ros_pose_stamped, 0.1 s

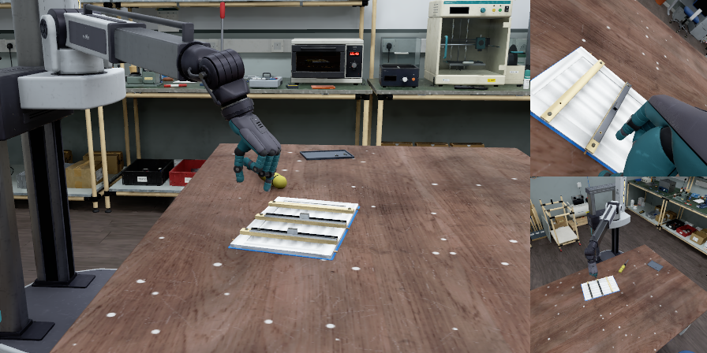R 628 -571 852, -24 6 -97, 94 -24 -24, 23, tips 15 19 123, 15 78 123, 6 36 87, -8 31 78, -18 32 70. Base. Camera 745 -1701 1165, -8 96 -26, 100 8 0
pose: {position: {x: 0.6275, y: -0.5711, z: 0.8521}, orientation: {x: -0.785, y: -0.607, z: 0.075, w: 0.097}}
gripper: {position: 0.0231}
thumb: {thumb_x: 0.0146, thumb_y: 0.0188, thumb_z: 0.1229}
index: {index_x: 0.0149, index_y: 0.0775, index_z: 0.1233}
middle: {middle_x: 0.0062, middle_y: 0.0362, middle_z: 0.0871}
ring: {ring_x: -0.0084, ring_y: 0.0312, ring_z: 0.0778}
little: {little_x: -0.0177, little_y: 0.0321, little_z: 0.0701}
base: {forward: 0.0000, left: 0.0000, turn_left: 0.000}

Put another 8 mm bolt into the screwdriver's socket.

pose: {position: {x: 0.6276, y: -0.5711, z: 0.8520}, orientation: {x: -0.785, y: -0.607, z: 0.075, w: 0.097}}
gripper: {position: 0.0581}
thumb: {thumb_x: 0.0156, thumb_y: -0.0072, thumb_z: 0.1219}
index: {index_x: 0.0159, index_y: 0.1035, index_z: 0.1183}
middle: {middle_x: 0.0062, middle_y: 0.0361, middle_z: 0.0871}
ring: {ring_x: -0.0083, ring_y: 0.0311, ring_z: 0.0777}
little: {little_x: -0.0176, little_y: 0.0322, little_z: 0.0704}
